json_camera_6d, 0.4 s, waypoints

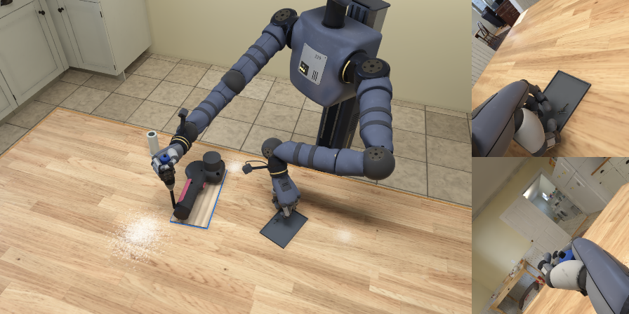R -181 55 1025, 38 64 -67, -92 20 -33, 0, tips 37 65 102, 20 37 70, 5 36 70, -9 32 68, -22 30 67. L 148 184 1220, -1 71 71, -44 -64 63, 6, tips 18 -32 106, 18 -62 108, 6 -43 74, -10 -40 66, -21 -39 60. Base. Camera 1016, 0 -71 -70
{"right": {"position": [-0.181, 0.055, 1.025], "rotation": [0.071, -0.743, -0.666, -0.923, 0.205, -0.327], "gripper": 0.000, "thumb": [0.037, 0.065, 0.102], "index": [0.020, 0.037, 0.070], "middle": [0.005, 0.036, 0.070], "ring": [-0.009, 0.032, 0.068], "little": [-0.022, 0.030, 0.067]}, "left": {"position": [0.148, 0.184, 1.220], "rotation": [-0.899, 0.306, -0.312, -0.438, -0.638, 0.634], "gripper": 0.006, "thumb": [0.018, -0.032, 0.106], "index": [0.018, -0.062, 0.108], "middle": [0.006, -0.043, 0.074], "ring": [-0.010, -0.040, 0.066], "little": [-0.021, -0.039, 0.060]}, "base": [0.000, 0.000, 0.000]}

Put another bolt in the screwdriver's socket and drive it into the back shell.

{"right": {"position": [-0.182, 0.059, 1.029], "rotation": [0.071, -0.743, -0.666, -0.923, 0.205, -0.326], "gripper": 0.000, "thumb": [0.035, 0.074, 0.096], "index": [0.021, 0.043, 0.055], "middle": [0.005, 0.044, 0.053], "ring": [-0.011, 0.042, 0.046], "little": [-0.021, 0.038, 0.045]}, "left": {"position": [0.148, 0.185, 1.220], "rotation": [-0.899, 0.307, -0.312, -0.438, -0.638, 0.634], "gripper": 0.006, "thumb": [0.018, -0.031, 0.106], "index": [0.018, -0.062, 0.108], "middle": [0.006, -0.043, 0.074], "ring": [-0.010, -0.040, 0.066], "little": [-0.021, -0.039, 0.060]}, "base": [0.000, 0.000, 0.000]}
